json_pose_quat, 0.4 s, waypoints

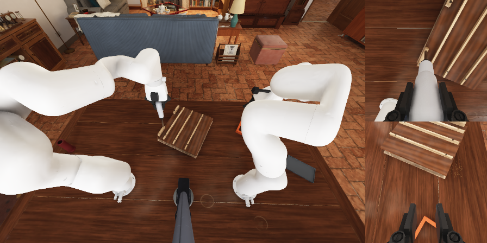R 415 -348 251, 0 64 -77, 100 1 0, 26. L 399 141 274, -1 0 -100, 0 -100 0, 34. Camera -87 2 799, 59 2 -81, 3 -100 0
{"right": {"position": [0.415, -0.348, 0.251], "rotation": [0.242, -0.662, -0.666, -0.243], "gripper": 0.026}, "left": {"position": [0.399, 0.141, 0.274], "rotation": [0.001, -1.000, -0.001, 0.003], "gripper": 0.034}}

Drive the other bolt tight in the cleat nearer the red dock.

{"left": {"position": [0.398, 0.142, 0.269], "rotation": [0.000, -1.000, -0.001, 0.002], "gripper": 0.000}}
